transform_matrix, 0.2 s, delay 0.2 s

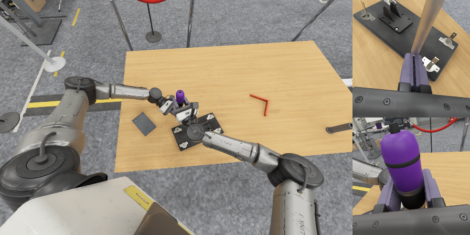R 446 176 1030, 54 84 0, 84 -54 0, 36. L 440 183 857, 1 -90 -43, -100 -1 -1, 1. Base. Head 34 68. Camera 206 31 1515, 30 20 -93, 56 -83 0
right matrix: 0.001 0.840 0.543 0.446 0.002 -0.543 0.840 0.176 1.000 0.000 -0.002 1.030; gripper: 0.036
left matrix: -0.002 -1.000 0.009 0.440 -0.432 -0.008 -0.902 0.183 0.902 -0.006 -0.432 0.857; gripper: 0.001
base: 0.000 0.000 0.000
head: 0.592 1.195

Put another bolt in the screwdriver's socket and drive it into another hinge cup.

right matrix: 0.003 0.628 0.778 0.450 0.003 -0.778 0.628 0.174 1.000 0.000 -0.004 1.029; gripper: 0.000
left matrix: -0.004 -1.000 0.009 0.440 -0.427 -0.007 -0.904 0.184 0.904 -0.007 -0.427 0.858; gripper: 0.000
